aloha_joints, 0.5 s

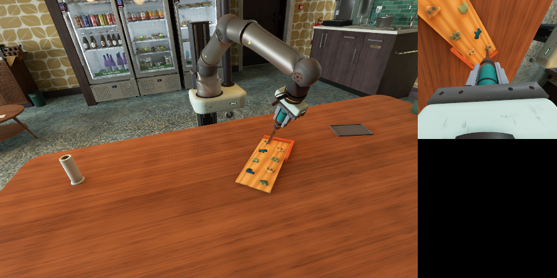R joints -3 54 21 62 -9 92 -86, 591 153 152, -44 -1 -90, -86 -30 42, 33. Torso joints 472. Base. Camera 1218 -241 522, -84 15 -53, 22 97 -8
[-0.046, 0.937, 0.374, 1.085, -0.153, 1.599, -1.502, 0.30, 0.472, 0.000, 0.000, 0.000]

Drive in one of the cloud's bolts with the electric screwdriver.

[-0.102, 0.800, 0.232, 1.231, -0.077, 1.412, -0.928, 0.21, 0.472, 0.000, 0.000, 0.000]
